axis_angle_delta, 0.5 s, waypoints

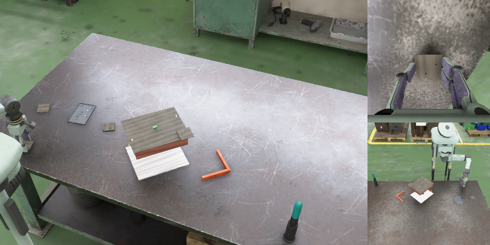R 565 261 19, 0 0 -100, -96 -28 0, 58. Base. Camera -396 -983 1448, 66 29 -69, 39 -92 -1

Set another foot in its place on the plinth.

position: 0.6 -1.6 3.4; rotation: 0.00 -0.01 1.00 4.0; gripper: 5.0
base: 0.0 0.0 0.0
